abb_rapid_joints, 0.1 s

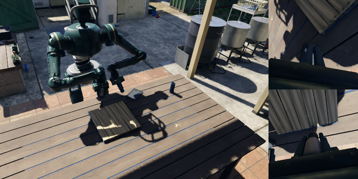R joints 59 21 -77 107 62 -99 84, 374 -32 138, 1 0 -100, -6 -100 0, 34. L joints 41 46 -91 133 4 -96 25, 340 173 88, 59 16 -79, -69 -41 -59, 6. Torso joints 443. Base. Camera 1442 -494 1104, -64 46 -61, 54 84 6
T_ROB_R: MoveAbsJ [58.6,21.0,-76.6,107.2,61.8,-99.3,83.9], vmax, fine, tool0;
T_ROB_R: g_MoveTo 34.0;
T_ROB_L: MoveAbsJ [41.0,46.2,-91.5,133.1,3.7,-96.1,25.2], vmax, fine, tool0;
T_ROB_L: g_MoveTo 6.1;
Set_torso [442.6];
Set_base [0.0,0.0,0.0];

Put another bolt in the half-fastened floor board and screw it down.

T_ROB_R: MoveAbsJ [58.3,21.2,-76.9,106.9,61.4,-98.7,83.8], vmax, fine, tool0;
T_ROB_R: g_MoveTo 24.1;
T_ROB_L: MoveAbsJ [36.5,40.8,-85.4,131.6,4.9,-96.7,41.5], vmax, fine, tool0;
T_ROB_L: g_MoveTo 0.0;
Set_base [0.1,0.2,0.0];
